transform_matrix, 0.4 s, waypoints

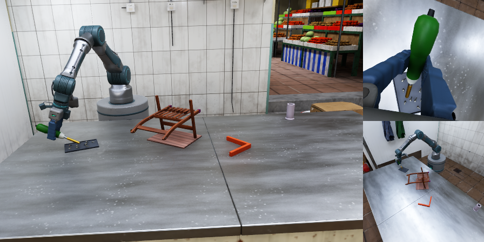R 648 -216 60, -6 -35 -93, -100 5 5, 25. Base. Camera 1924 324 534, -95 3 -32, 5 100 -3
matrix: -0.031 -0.997 -0.064 0.648 -0.935 0.052 -0.351 -0.216 0.354 0.049 -0.934 0.060; gripper: 0.025
base: 0.000 0.000 0.000

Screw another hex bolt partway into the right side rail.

matrix: -0.021 -0.998 -0.062 0.649 -0.937 0.041 -0.347 -0.198 0.349 0.050 -0.936 0.057; gripper: 0.000
